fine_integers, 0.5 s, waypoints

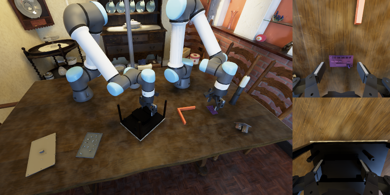R 357 46 796, 0 0 -100, 83 56 0, 80. L 413 488 821, 0 -1 -100, -100 -1 0, 78. Camera 957 -89 1446, -74 15 -66, 20 98 0
35739,4560,79625,14784,27675,-39,7964,41336,48823,82128,22352,-22023,71,7764

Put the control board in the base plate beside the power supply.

35754,4540,79487,14685,27729,-38,8540,41382,48737,82026,22349,-22025,70,7764
